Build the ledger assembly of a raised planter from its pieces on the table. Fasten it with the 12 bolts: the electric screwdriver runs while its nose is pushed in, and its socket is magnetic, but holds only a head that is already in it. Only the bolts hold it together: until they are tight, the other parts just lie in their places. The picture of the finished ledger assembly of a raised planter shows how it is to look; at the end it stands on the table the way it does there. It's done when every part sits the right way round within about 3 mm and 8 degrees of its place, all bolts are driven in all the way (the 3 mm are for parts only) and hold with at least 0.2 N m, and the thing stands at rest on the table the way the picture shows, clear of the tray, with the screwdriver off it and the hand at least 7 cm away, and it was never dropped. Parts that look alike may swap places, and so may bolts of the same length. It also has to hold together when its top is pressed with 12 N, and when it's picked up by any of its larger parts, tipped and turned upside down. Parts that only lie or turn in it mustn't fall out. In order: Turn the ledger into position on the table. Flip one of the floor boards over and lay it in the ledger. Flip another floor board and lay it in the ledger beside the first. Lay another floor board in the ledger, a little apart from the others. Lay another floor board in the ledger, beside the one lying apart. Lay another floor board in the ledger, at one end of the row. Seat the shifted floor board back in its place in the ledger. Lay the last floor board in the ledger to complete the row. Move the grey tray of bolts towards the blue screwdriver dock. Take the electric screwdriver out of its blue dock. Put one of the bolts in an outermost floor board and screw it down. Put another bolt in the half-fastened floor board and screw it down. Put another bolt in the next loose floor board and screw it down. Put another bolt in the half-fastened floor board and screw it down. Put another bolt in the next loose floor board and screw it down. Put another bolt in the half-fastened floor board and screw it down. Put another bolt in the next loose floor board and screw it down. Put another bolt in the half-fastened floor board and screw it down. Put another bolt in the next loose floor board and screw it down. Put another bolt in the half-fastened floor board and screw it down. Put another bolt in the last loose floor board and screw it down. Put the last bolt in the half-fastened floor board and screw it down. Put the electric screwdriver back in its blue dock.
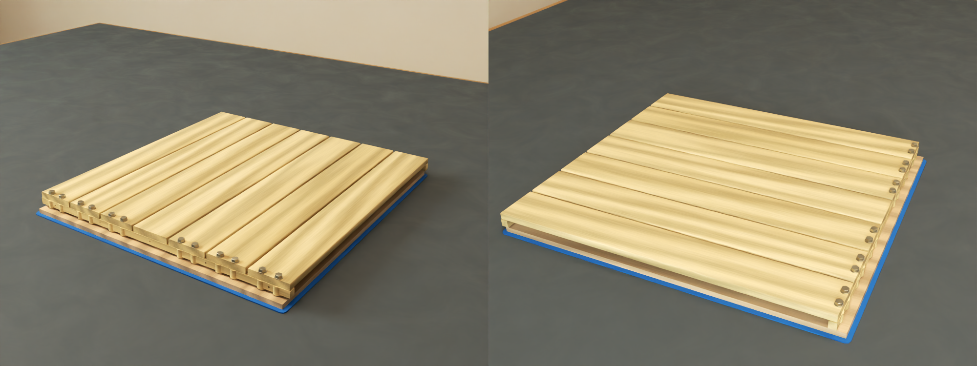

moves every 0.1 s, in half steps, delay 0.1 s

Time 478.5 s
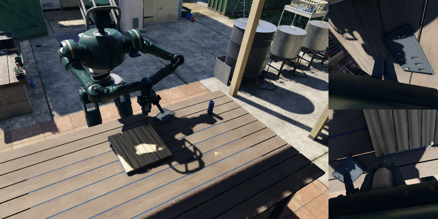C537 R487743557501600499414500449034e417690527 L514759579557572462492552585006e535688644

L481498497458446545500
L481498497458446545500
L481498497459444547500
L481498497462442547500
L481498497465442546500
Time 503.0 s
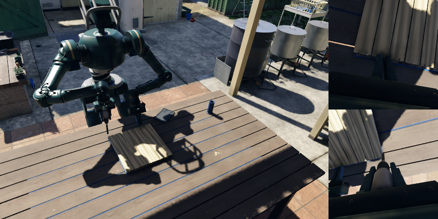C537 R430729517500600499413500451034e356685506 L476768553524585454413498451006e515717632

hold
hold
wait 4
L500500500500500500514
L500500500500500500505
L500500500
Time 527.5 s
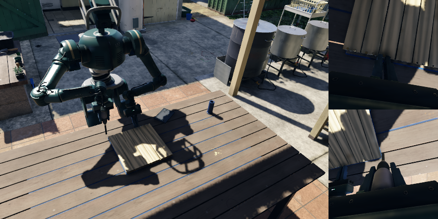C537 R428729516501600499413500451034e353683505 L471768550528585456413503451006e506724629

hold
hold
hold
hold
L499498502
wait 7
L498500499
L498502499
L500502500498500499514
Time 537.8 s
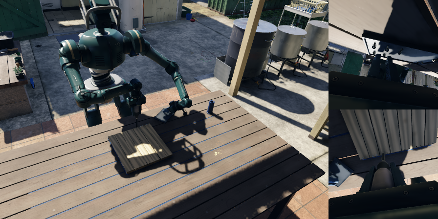C537 R471741548501600499413500450034e403693518 L517771601434565538450500413014e527704643

hold
hold
R500504500
R500506500
R500508500
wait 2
R499506502
hold
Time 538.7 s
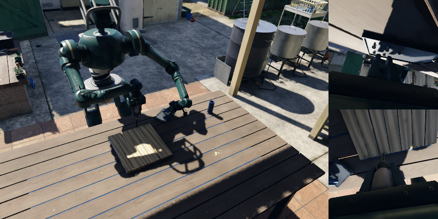C537 R471741548501600499413500450034e403693518 L517771601434565538450500413014e527704643

hold
R500506500
Re498518509
R500508500 L500502500
L499504502
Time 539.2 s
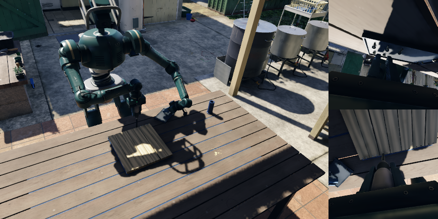C537 R471742548501600499414500450034e402695519 L517771601434565538450500413014e527704643

R500508500 L499506502
L500506500
L501506498
R500508500 L500500500
hold
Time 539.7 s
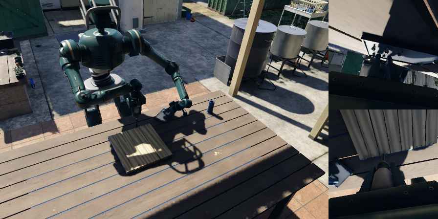C537 R471742548501600499414500450034e402695519 L517772601434565538450500413014e527704642

hold
hold
hold
hold
hold
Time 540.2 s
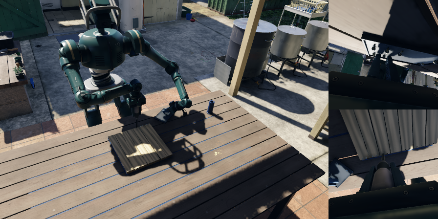C537 R471742548501600499414500450034e402695519 L516772601434565538450500413014e527704643

R499508502
L501500498500500500486
R500508500
R500508500
L500500500
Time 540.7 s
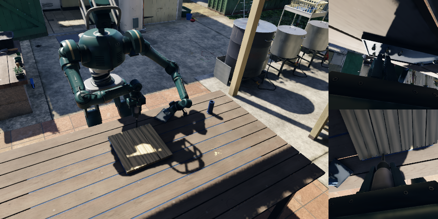C537 R471742548501600499414500450034e402695519 L517772601434565538450500413006e527704642

R500510500
hold
hold
L500498500
L500494500
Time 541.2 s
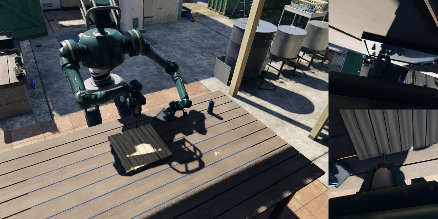C537 R471743548501600499414500450034e402696519 L517772601434565538450500413006e527704643

L500484500
R499508502 L500474500
L495466493493502496500
L488458484484502491500
R500508500 L477460475473504482500
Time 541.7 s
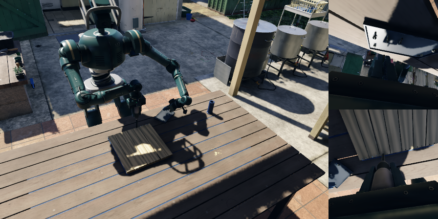C537 R471743548501600499414500450034e402696519 L516766600436568536449499414006e528702645

R500510500 L463466463460508473500
L453478451449512464500
L446486443443516456500
L443492437440520450500
L442494436441522446500
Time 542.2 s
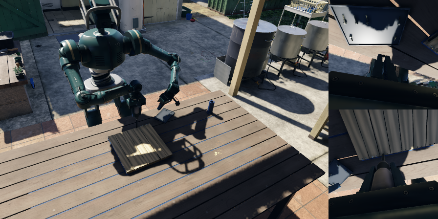C537 R471743548501600499414500450034e402696519 L503759587469595504435482426006e530696658

L443494435445522444500
L444496436449520443500
R500510500 L451496441456518444500
L458496448464516447500
L467496458471512457500
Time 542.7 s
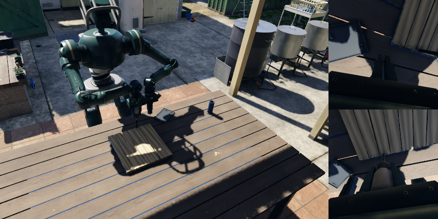C537 R471743548501600499414500450034e402696519 L490758573510594467417490445006e526704655

L477498472479508469500
L488500484489504482500
hold
hold
L503500500
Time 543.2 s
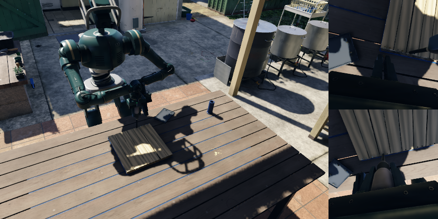C537 R471743548501600499414500450034e402696519 L486757568526585455413500450006e520713650

L503500500498500499500
hold
hold
R499506502
R497498500
R493488496 L500500497
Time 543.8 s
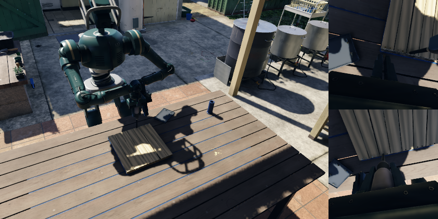C537 R471743548501600499414500450034e402696519 L486757568526585454413500450006e520713650

R481474486 L492500491
R464460474 L483502480
R448454460 L469504468e481522457
R439460452e439464457 L460510457
R427466444e423456452 L448514444
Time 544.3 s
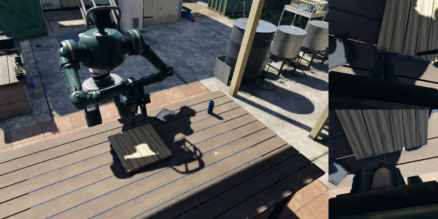C537 R465736544501600499413500450034e396694514 L483758564526585454413500450006e517716645

R419472440 L443516437
R416478438 L446518443500502500500
R416482438 L457518452
R418488439 L469516468
R418492439 L480510480
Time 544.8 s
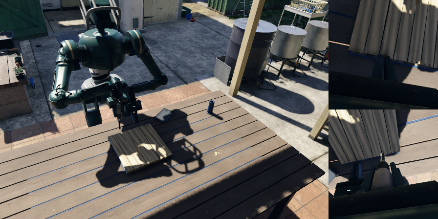C537 R442729527501600499413501450034e367686505 L469763549526585454413500451006e505725628

R425496446e412478500 L489506491
R434498454
R454500468 L500500500
R470500479
R487498491
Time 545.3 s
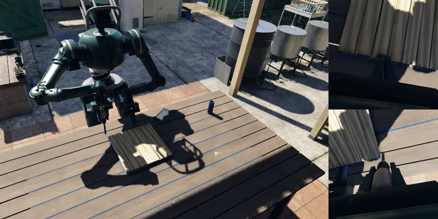C537 R426729515501600499413500450034e351682506 L467764547526585454413500451006e504725627

hold
hold
hold
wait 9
L500502500
L500506503
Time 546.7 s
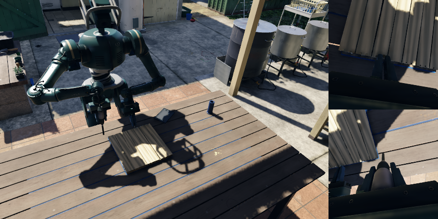C537 R425729514501600499413500450034e349682506 L467764547526585454413500451006e504725627

L499510504
L499512504
L499512504
L500508503502500501500
hold
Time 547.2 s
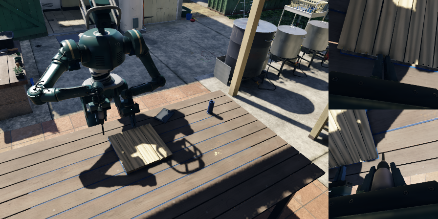C537 R425729514501600499413500450034e349682506 L467766548526585454413500451006e503725628

hold
L500498500
hold
L500500500
L500504500
L500506500
L499506502
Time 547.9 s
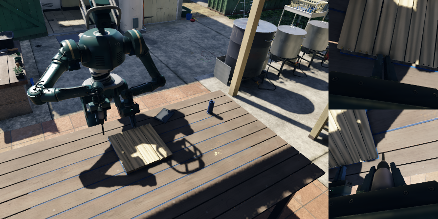C537 R425729514501600499413500450034e349682506 L467766548525585455413500451006e503725628

L499506502
L500500500
hold
hold
hold
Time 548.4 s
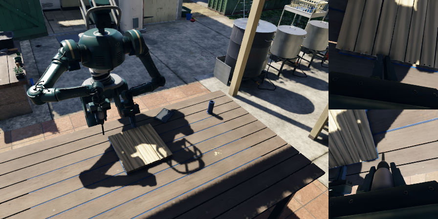C537 R425729514501600499413500450034e349682506 L467767548525585455413500451006e503725628

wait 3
L499500502
hold
L497502500
L500504500
hold
hold
L500500503
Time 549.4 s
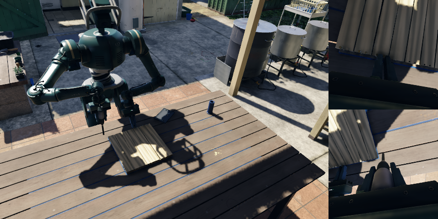C537 R425729514501600499413500450034e349682506 L467767548525585454413500451006e503725628

L497500503
hold
L497502500
L500502500
L502502501
L502502501
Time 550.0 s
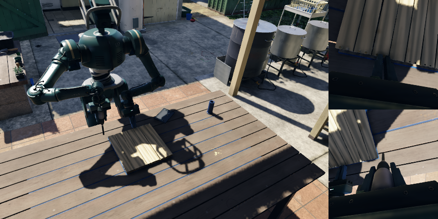C537 R425729514501600499413500450034e349682506 L467768548525585455413499451006e503725628

L499502502
L499502502
L499502502
hold
hold
hold
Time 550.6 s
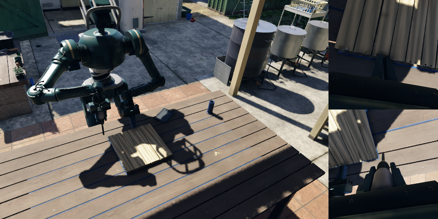C537 R425729514501600499413500450034e349682506 L467768548525585454413500451006e503725628

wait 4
L499500502500500500514
L499500502500500500505
hold
hold
R502498501
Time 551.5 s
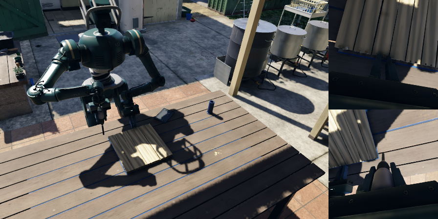C537 R425729514501600499413500450034e349682506 L467768548525585454413500451011e503726629

R509498508 L500498500
R522496517 L500494503
R542496528 L498486506
R560498541 L495476512
R574500551 L494466519501504496500
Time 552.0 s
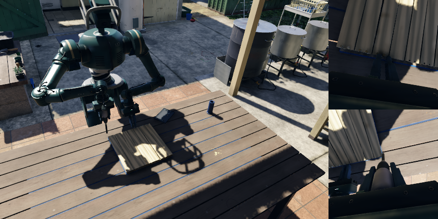C537 R433729520501600499413500450034e359684505 L466765549525585454413500451011e503725629

R582502558 L500460527505510491500
R586508559 L512460535509522481500
R587514562 L527466539514534472505
R585518561 L541480541520548462500
R581520560e590508528 L553490543527558454503e561450506
